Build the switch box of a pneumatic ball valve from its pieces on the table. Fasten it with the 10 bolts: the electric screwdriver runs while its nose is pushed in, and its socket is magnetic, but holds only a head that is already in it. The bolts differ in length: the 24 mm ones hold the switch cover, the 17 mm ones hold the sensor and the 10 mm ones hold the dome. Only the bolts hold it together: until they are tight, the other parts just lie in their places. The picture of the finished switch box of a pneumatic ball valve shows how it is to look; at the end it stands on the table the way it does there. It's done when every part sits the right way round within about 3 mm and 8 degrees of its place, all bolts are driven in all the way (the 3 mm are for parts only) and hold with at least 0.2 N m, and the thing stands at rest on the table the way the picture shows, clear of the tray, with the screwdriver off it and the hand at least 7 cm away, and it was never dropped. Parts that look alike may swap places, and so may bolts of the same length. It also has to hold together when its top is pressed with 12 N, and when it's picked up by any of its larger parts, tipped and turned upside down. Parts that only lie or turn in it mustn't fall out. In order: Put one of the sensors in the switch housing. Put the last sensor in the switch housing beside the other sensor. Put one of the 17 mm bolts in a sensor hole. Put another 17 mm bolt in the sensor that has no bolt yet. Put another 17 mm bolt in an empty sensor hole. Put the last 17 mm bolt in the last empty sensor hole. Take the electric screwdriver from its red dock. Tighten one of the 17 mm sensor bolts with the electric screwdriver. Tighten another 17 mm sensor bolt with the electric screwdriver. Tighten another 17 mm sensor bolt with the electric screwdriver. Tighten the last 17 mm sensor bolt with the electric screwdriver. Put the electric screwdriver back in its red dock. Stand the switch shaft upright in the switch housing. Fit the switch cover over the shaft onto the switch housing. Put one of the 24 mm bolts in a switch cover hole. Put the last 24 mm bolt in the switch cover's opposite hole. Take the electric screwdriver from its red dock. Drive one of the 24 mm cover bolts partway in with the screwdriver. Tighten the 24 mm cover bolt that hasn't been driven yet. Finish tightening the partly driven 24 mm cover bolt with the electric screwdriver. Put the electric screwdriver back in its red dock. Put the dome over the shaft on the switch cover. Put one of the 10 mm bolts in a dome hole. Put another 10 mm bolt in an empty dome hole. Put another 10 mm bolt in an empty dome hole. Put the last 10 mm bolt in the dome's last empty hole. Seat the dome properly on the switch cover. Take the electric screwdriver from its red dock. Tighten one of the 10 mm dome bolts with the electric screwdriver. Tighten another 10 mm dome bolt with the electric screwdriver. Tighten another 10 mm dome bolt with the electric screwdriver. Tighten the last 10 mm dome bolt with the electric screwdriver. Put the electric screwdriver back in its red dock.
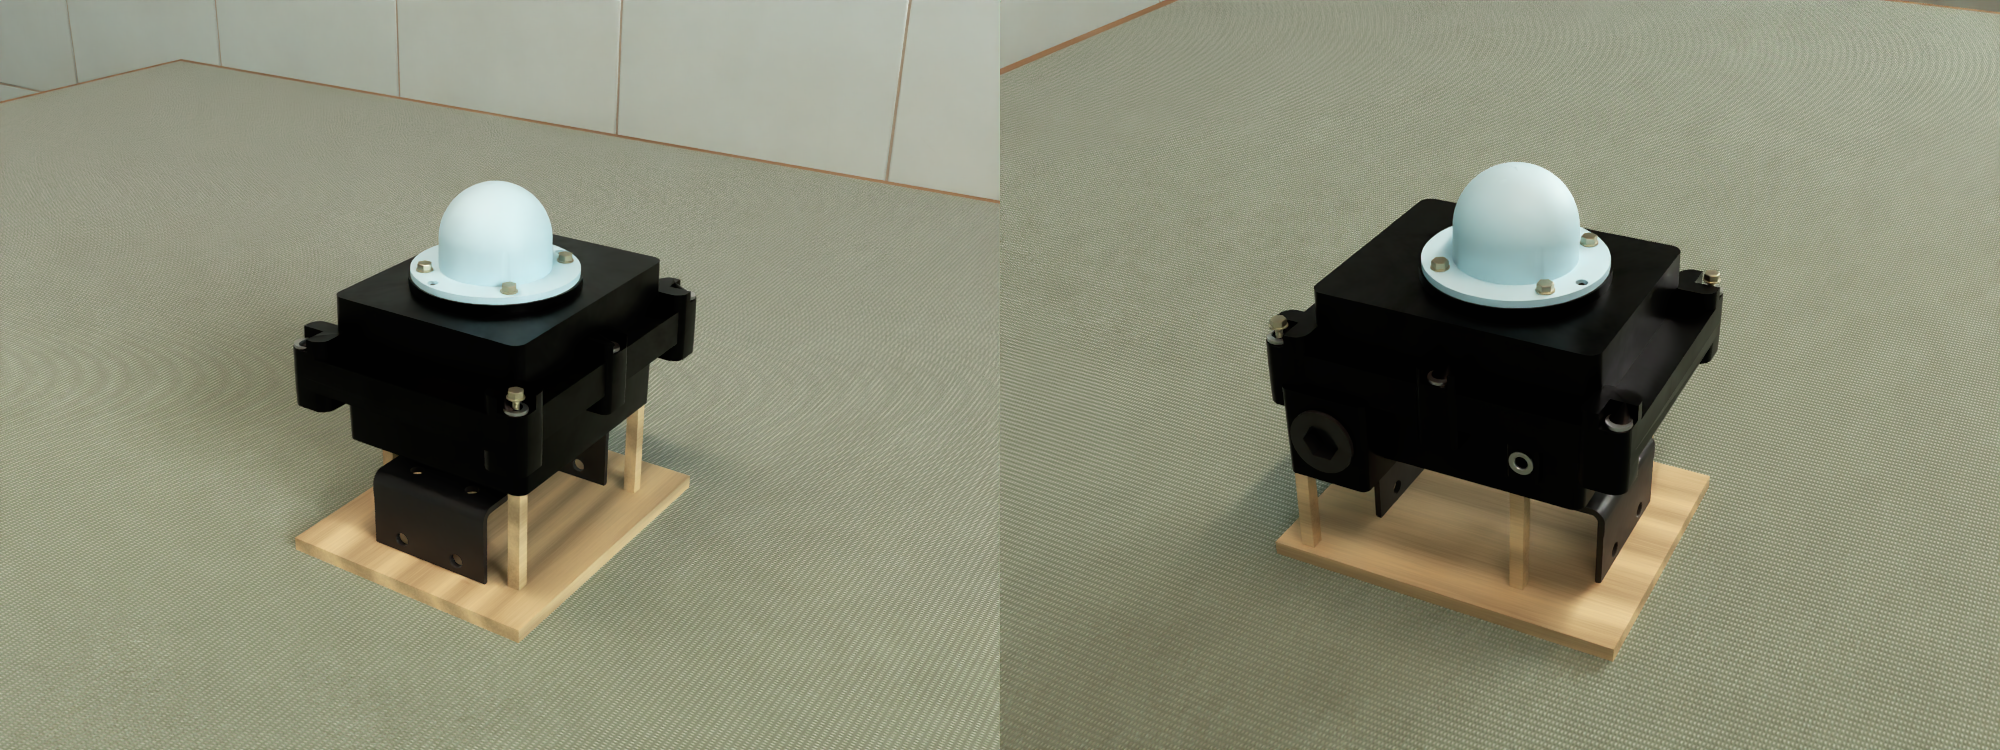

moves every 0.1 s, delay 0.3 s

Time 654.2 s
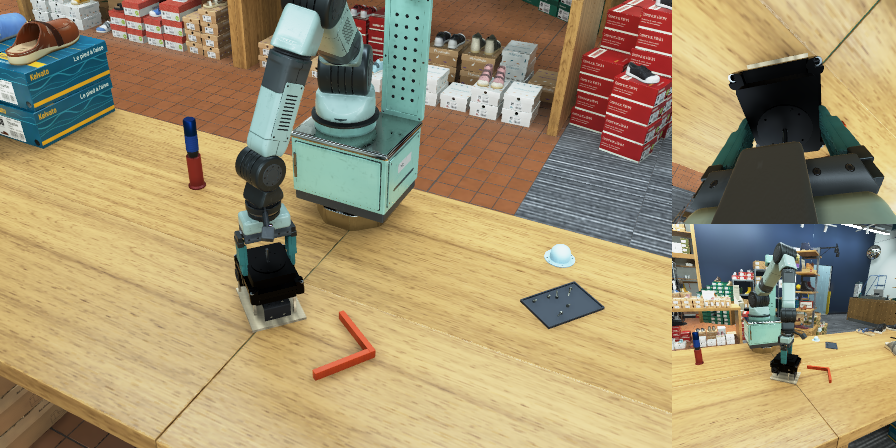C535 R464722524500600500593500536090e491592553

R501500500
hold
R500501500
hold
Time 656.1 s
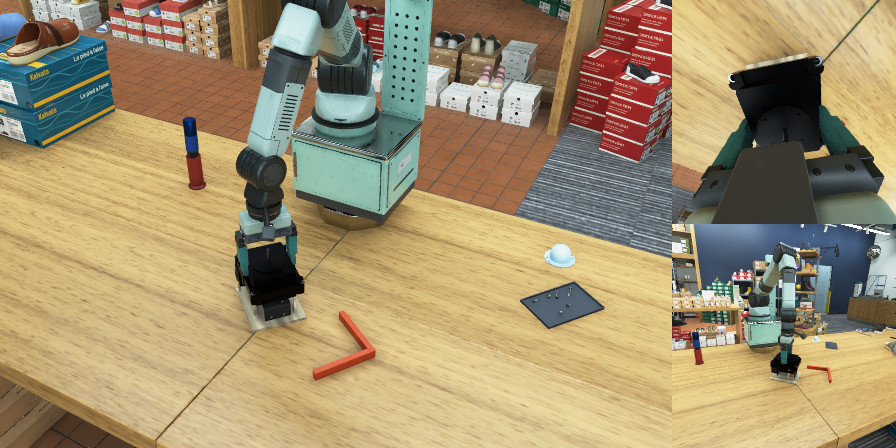C535 R465722524500600500593500536090e491591553

hold
hold
hold
hold
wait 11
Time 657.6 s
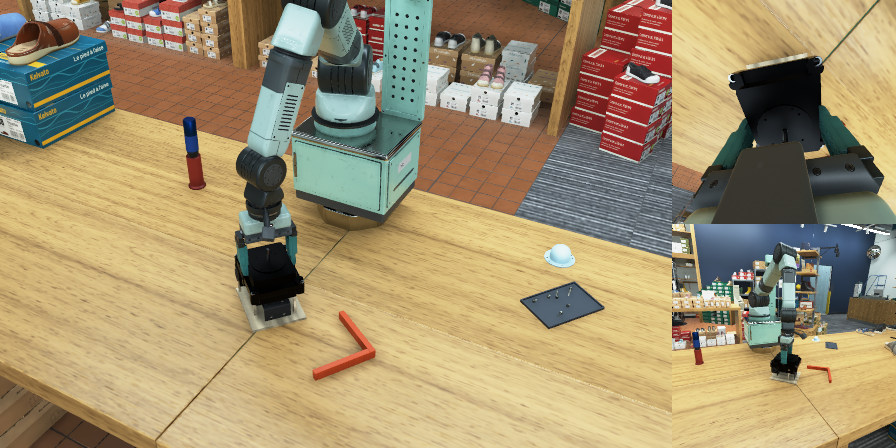C535 R465722524500600500593500536090e491592553

hold
hold
hold
hold
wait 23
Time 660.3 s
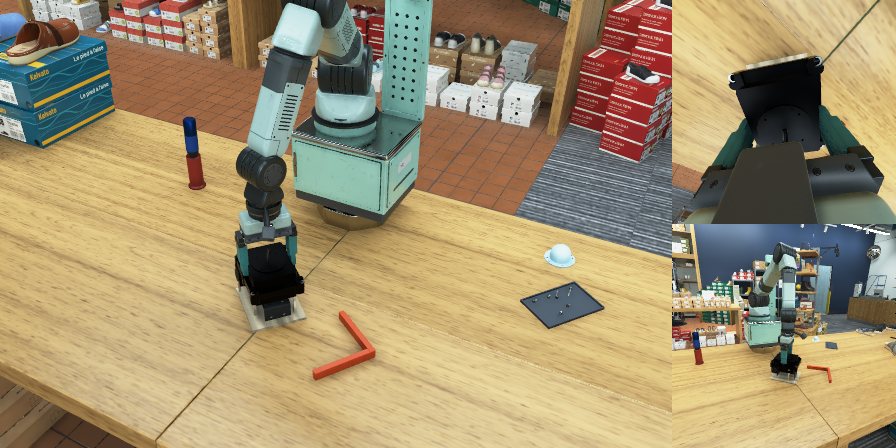C535 R465722524500600500594500535090e491592553

hold
hold
hold
hold
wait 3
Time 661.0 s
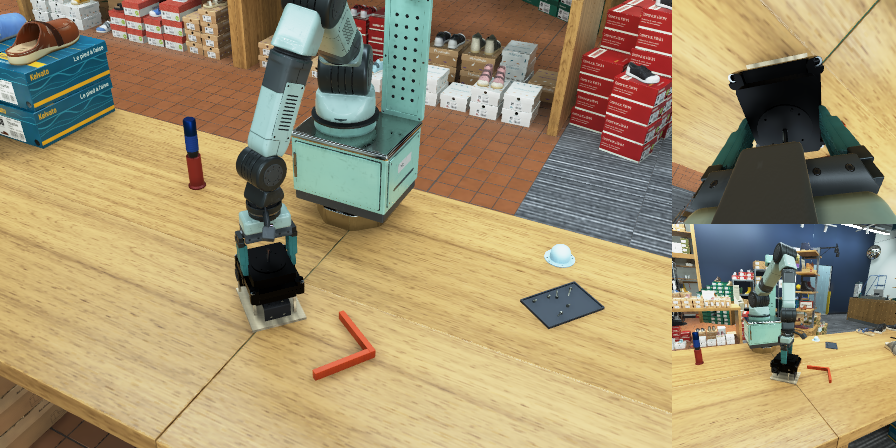C535 R465722524500600500593500535090e491592553

hold
hold
hold
hold
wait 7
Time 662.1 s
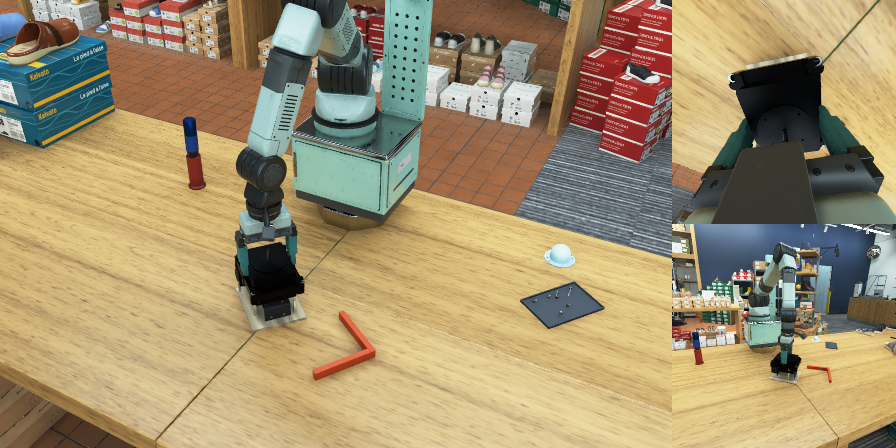C535 R465722524500600500593500536090e491592553

hold
hold
hold
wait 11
R500500500
